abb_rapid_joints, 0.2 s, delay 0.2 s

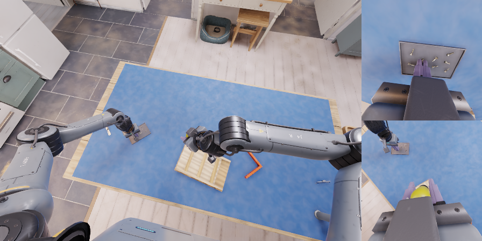R joints 81 30 -98 125 -57 -30 117, 377 16 329, 27 42 -87, 85 -53 0, 37. L joints 43 48 -87 72 -50 -16 147, 393 367 15, -3 -2 -100, 65 -76 0, 2. Torso joints 744. Base. Camera 215 12 932, 35 8 -93, 21 -98 0
T_ROB_R: MoveAbsJ [80.8,30.0,-98.2,125.5,-56.8,-30.3,117.0], vmax, fine, tool0;
T_ROB_R: g_MoveTo 36.5;
T_ROB_L: MoveAbsJ [43.4,48.3,-87.5,71.9,-49.6,-16.0,147.2], vmax, fine, tool0;
T_ROB_L: g_MoveTo 1.9;
Set_torso [744.4];
Set_base [0.0,0.0,0.0];

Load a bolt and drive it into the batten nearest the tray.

T_ROB_R: MoveAbsJ [80.9,29.9,-98.1,125.5,-56.9,-30.2,117.1], vmax, fine, tool0;
T_ROB_R: g_MoveTo 0.2;
T_ROB_L: MoveAbsJ [43.7,49.7,-87.0,74.2,-50.2,-16.4,147.6], vmax, fine, tool0;
T_ROB_L: g_MoveTo 0.0;
Set_base [0.0,-0.2,0.0];
